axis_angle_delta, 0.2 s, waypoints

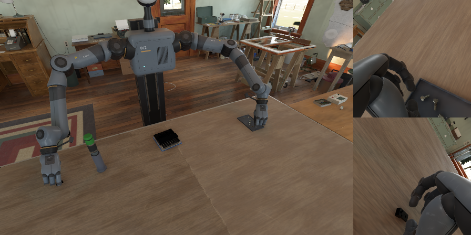R 546 -631 21, 8 -27 -96, 99 12 5, 11, tips 17 27 107, 26 65 109, 6 44 75, -13 40 66. L 595 480 23, 0 -1 -100, -87 49 0, 5, tips 17 -31 108, 25 -61 109, 6 -44 75, -13 -40 67. Base. Camera 1181 -289 722, -74 30 -60, 38 92 -2

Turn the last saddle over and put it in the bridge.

right position: 0.2 0.3 0.1; rotation: -0.94 -0.34 0.09 5.6; gripper: 1.1; thumb: 0.0 0.0 0.0; index: 0.0 0.0 0.0; middle: 0.0 0.0 0.0; ring: 0.0 0.0 -0.1
left position: 0.0 0.0 0.0; gripper: 0.4; thumb: 0.0 0.0 0.0; index: 0.0 0.0 0.0; middle: 0.0 0.0 0.0; ring: 0.0 0.0 0.0
base: 0.0 0.0 0.0
